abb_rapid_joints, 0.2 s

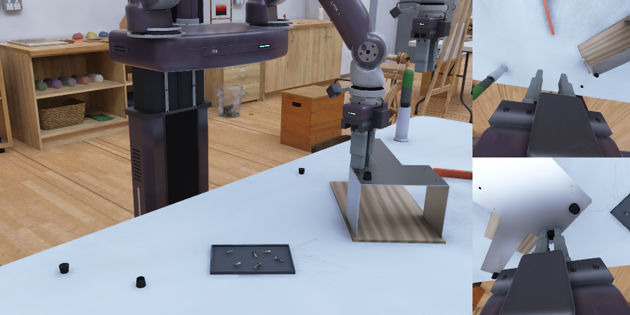R joints -23 49 38 57 0 36 22, 494 -8 895, 0 0 -100, 1 -100 0, 14. L joints 27 29 18 96 0 37 -26, 429 375 1041, 1 0 -100, 1 -100 0, 34. Torso joints 814. Base. Camera 1001 -878 1231, -67 67 -32, 71 71 1
T_ROB_R: MoveAbsJ [-22.6,48.6,38.0,57.0,0.0,36.3,22.4], vmax, fine, tool0;
T_ROB_R: g_MoveTo 14.4;
T_ROB_L: MoveAbsJ [26.7,29.1,17.7,95.7,0.2,37.3,-26.5], vmax, fine, tool0;
T_ROB_L: g_MoveTo 34.2;
Set_torso [813.5];
Set_base [0.0,0.0,0.0];

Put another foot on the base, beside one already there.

T_ROB_R: MoveAbsJ [-22.6,48.5,38.0,57.1,0.0,36.4,22.4], vmax, fine, tool0;
T_ROB_R: g_MoveTo 29.4;
